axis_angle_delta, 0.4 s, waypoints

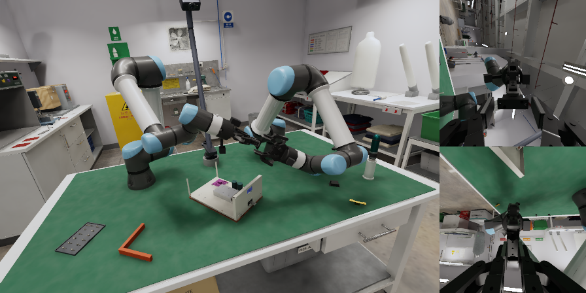R 454 79 1052, 15 86 -49, -98 17 0, 16. L 459 117 1030, -15 -85 50, 9 49 87, 61. Camera 1167 -251 1360, -89 24 -38, 29 95 -8

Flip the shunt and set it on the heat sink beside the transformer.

right position: -0.2 -0.9 0.5; rotation: 0.95 0.21 -0.22 0.1; gripper: 0.0
left position: 1.1 4.7 -2.5; rotation: 0.84 -0.52 0.17 3.5
